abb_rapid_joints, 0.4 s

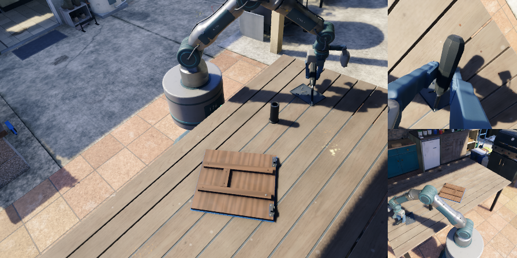R joints -34 42 85 6 53 90, 539 371 817, -5 7 -100, 86 52 -1, 29. Torso joints 58. Base. Camera 1053 -800 1770, -57 40 -72, 69 71 -15
MoveAbsJ [-34.4,41.9,84.6,5.5,53.0,89.7], vmax, fine, tool0;
g_MoveTo 28.8;
Set_torso [57.6];
Set_base [0.0,0.0,0.0];

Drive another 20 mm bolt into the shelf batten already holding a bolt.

MoveAbsJ [-34.4,46.7,76.2,4.8,64.7,87.8], vmax, fine, tool0;
g_MoveTo 0.0;
